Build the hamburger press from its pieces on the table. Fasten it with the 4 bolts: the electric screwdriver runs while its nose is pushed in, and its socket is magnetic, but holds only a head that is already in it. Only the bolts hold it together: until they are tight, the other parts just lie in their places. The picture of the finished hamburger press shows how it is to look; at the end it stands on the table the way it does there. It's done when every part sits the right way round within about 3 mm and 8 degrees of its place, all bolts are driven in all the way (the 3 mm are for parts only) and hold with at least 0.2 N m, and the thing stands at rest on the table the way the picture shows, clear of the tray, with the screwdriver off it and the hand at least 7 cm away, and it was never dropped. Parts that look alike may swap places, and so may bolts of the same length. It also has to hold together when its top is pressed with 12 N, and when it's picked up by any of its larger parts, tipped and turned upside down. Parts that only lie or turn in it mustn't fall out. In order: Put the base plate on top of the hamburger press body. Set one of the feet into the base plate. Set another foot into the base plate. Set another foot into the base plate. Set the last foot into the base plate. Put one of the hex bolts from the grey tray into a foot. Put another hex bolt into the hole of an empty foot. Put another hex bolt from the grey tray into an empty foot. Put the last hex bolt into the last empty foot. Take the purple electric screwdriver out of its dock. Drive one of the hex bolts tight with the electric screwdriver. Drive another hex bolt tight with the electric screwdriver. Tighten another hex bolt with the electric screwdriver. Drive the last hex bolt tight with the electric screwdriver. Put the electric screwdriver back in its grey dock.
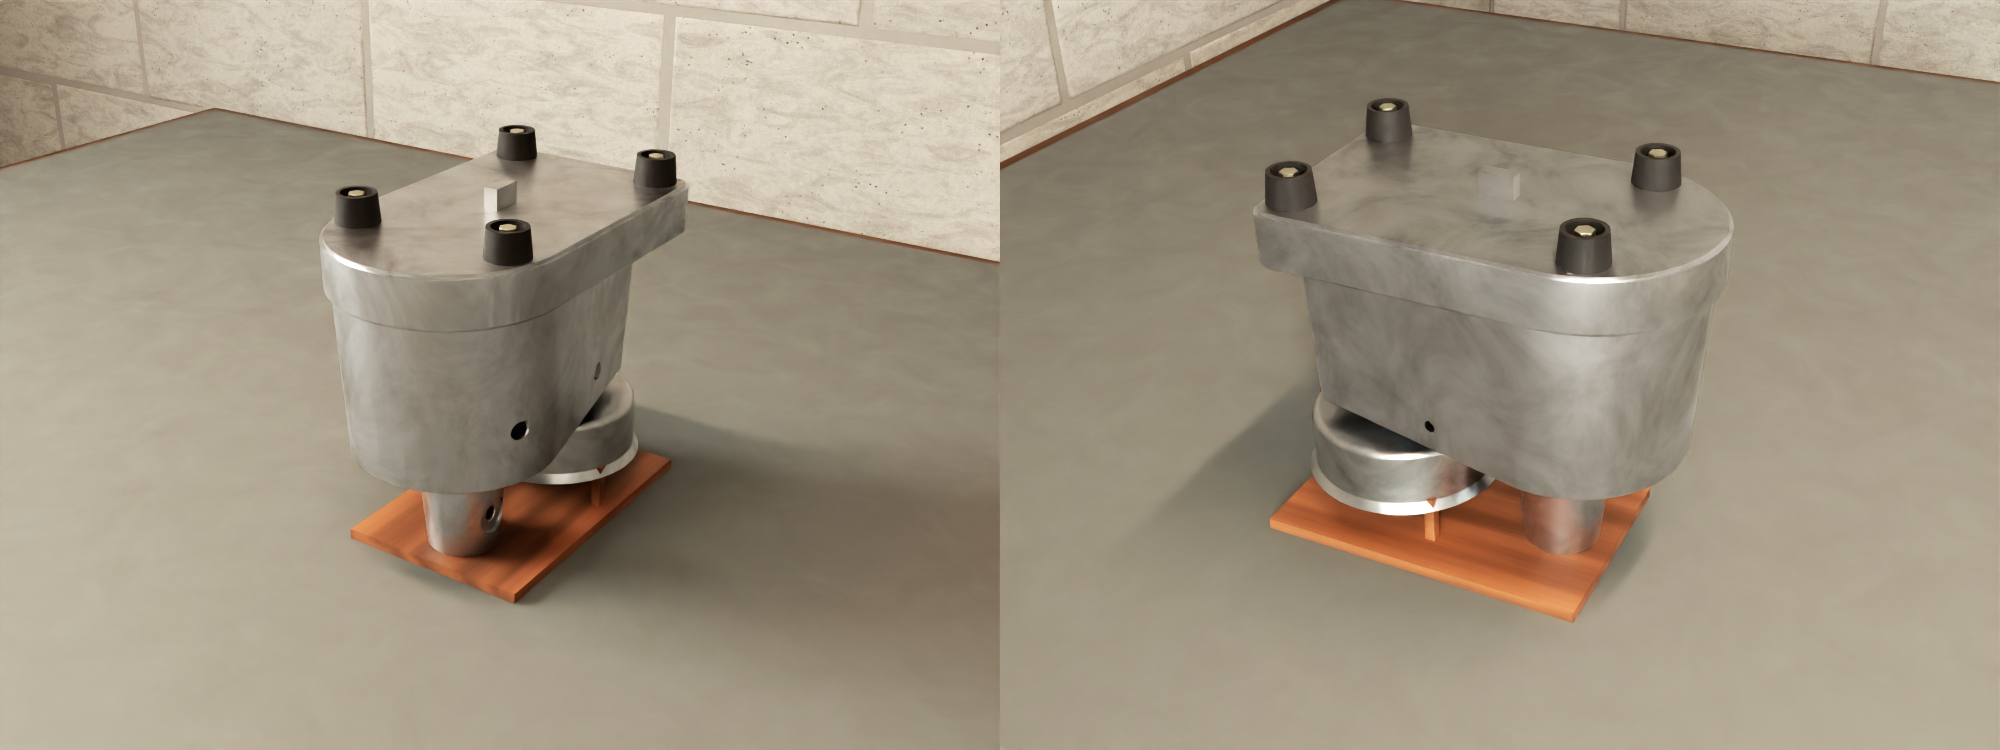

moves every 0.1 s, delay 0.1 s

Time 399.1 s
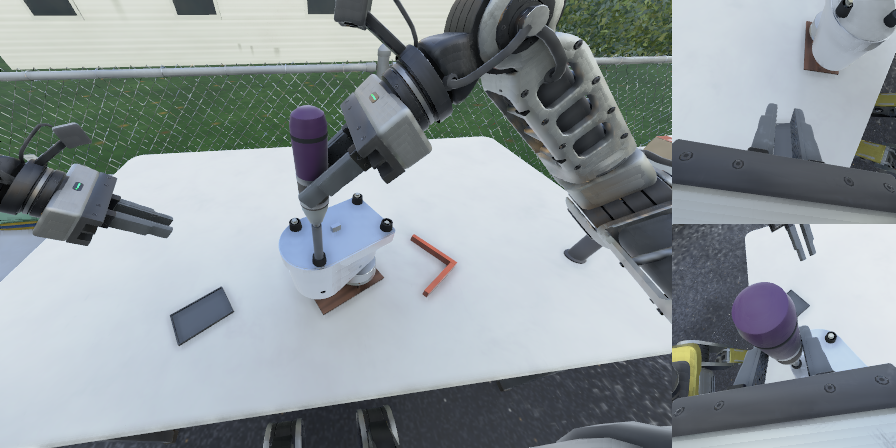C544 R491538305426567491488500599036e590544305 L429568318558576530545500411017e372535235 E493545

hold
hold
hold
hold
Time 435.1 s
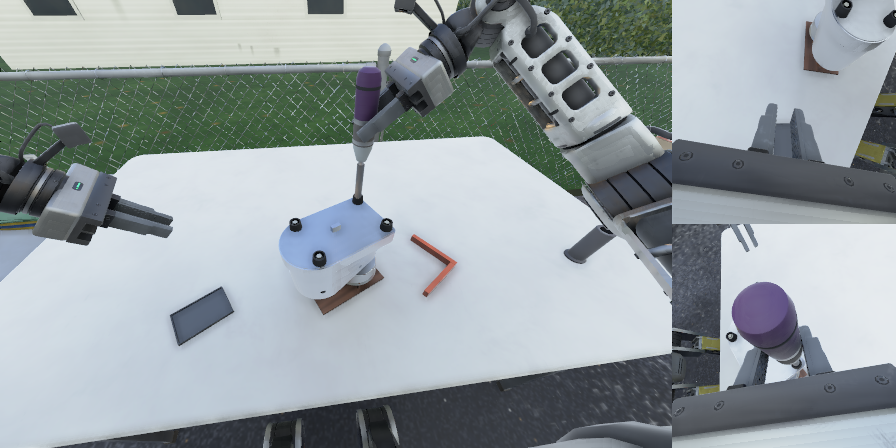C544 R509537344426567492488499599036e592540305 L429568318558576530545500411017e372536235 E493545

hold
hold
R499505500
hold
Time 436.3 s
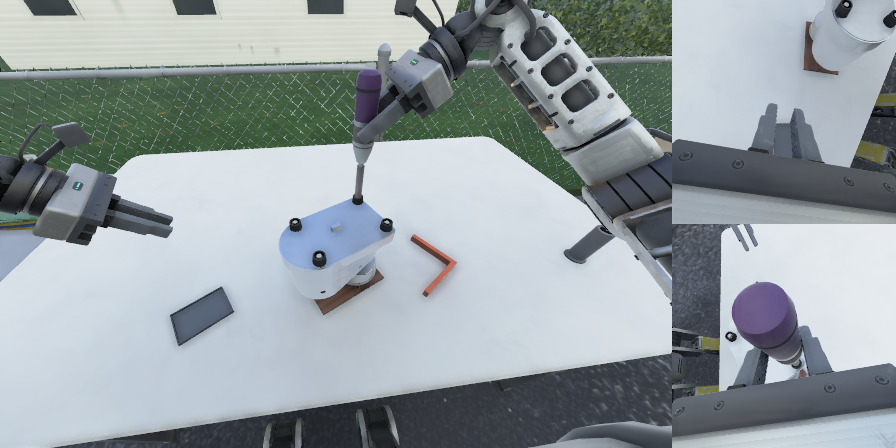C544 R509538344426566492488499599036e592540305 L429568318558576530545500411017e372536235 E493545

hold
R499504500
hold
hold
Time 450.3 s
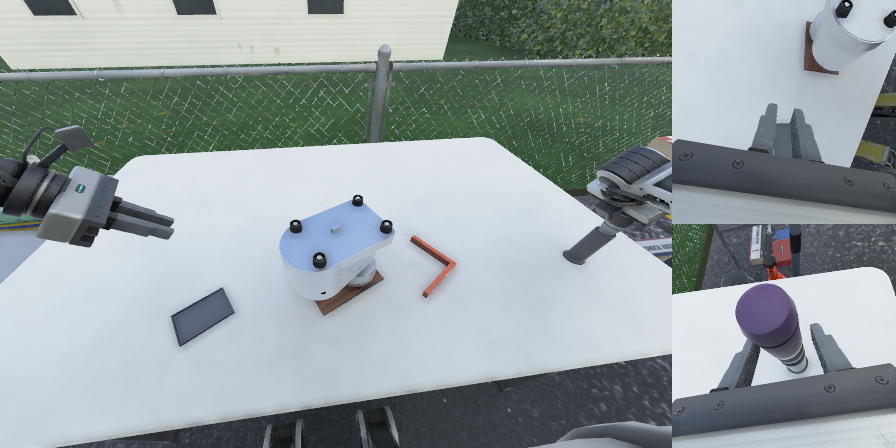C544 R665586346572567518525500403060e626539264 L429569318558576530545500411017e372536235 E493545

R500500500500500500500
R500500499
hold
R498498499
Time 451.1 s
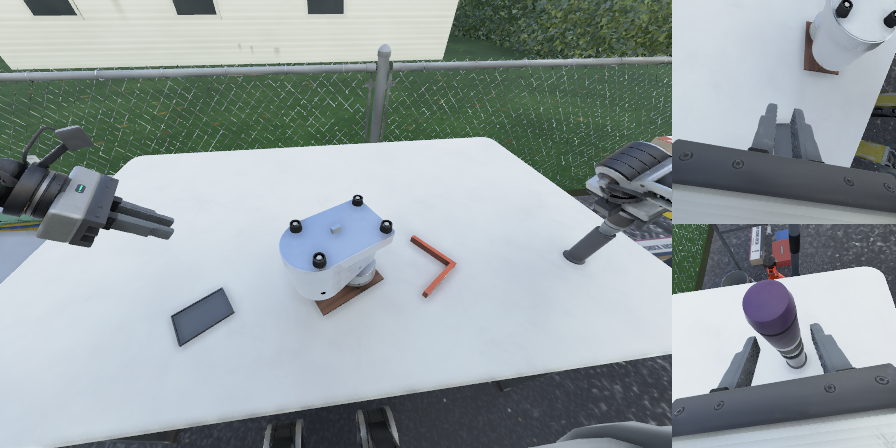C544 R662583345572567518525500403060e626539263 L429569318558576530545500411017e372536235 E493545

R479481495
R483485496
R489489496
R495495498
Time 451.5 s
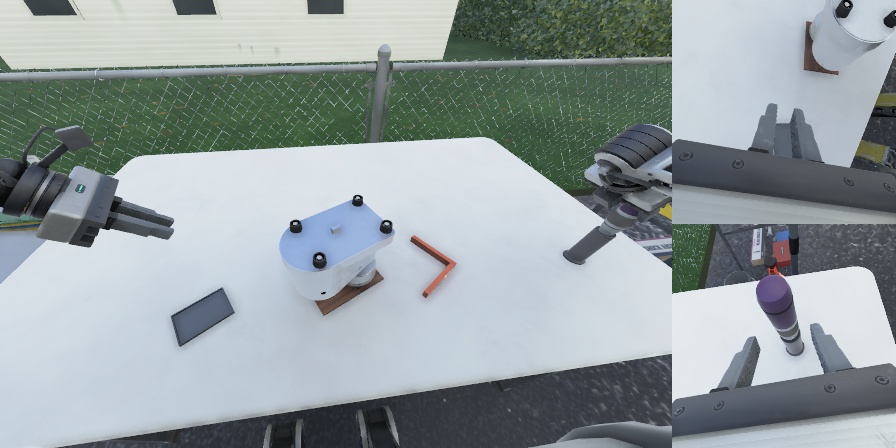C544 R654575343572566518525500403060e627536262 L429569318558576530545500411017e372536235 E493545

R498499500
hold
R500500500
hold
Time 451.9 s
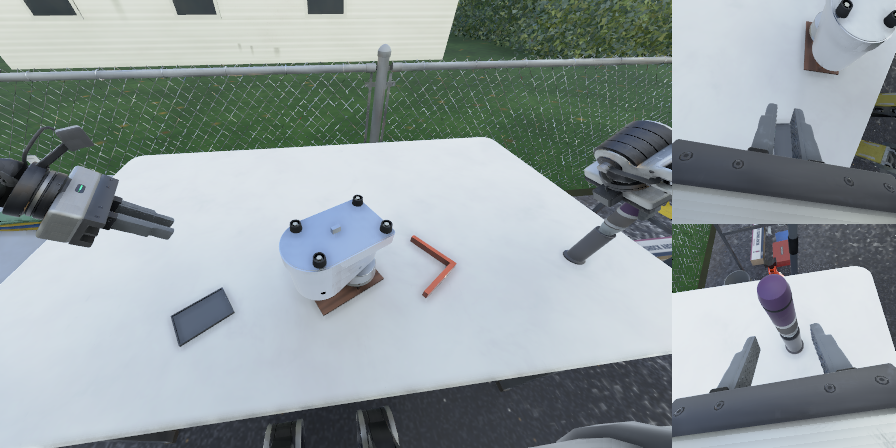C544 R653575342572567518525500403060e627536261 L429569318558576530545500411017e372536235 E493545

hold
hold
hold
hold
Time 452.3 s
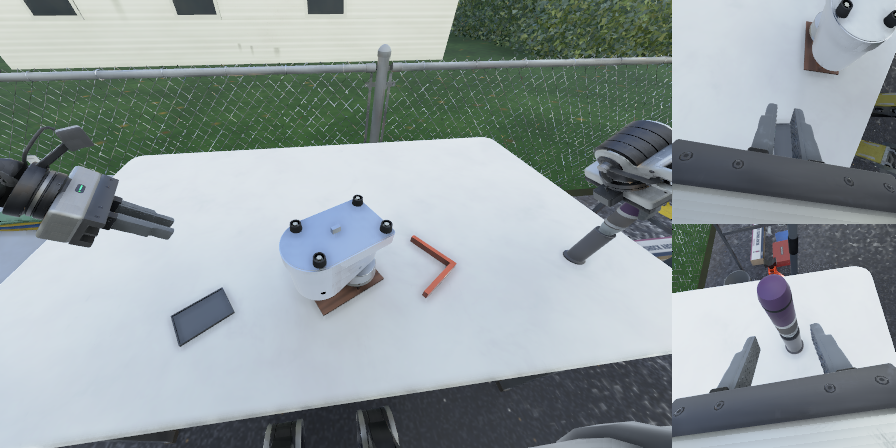C544 R653575342572567518525500403060e627536262 L429569318558576530545500411017e372536235 E493545

hold
hold
hold
hold
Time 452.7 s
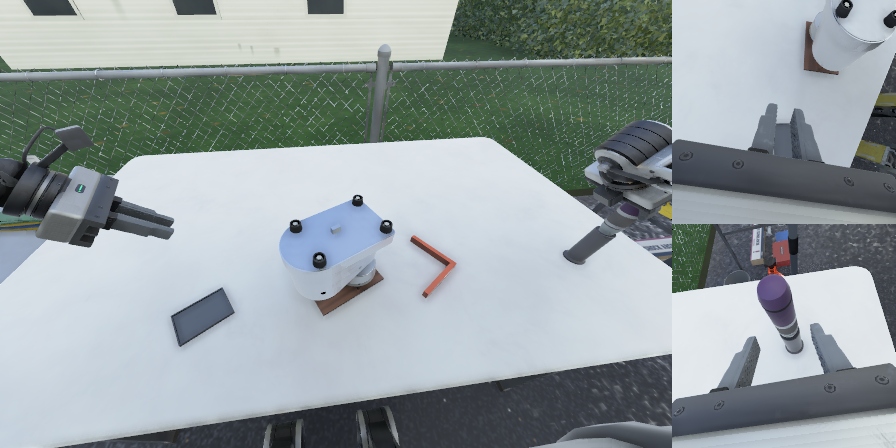C544 R653575342572567518525500403060e627536262 L429569318558576530545500411017e372536235 E493545

done
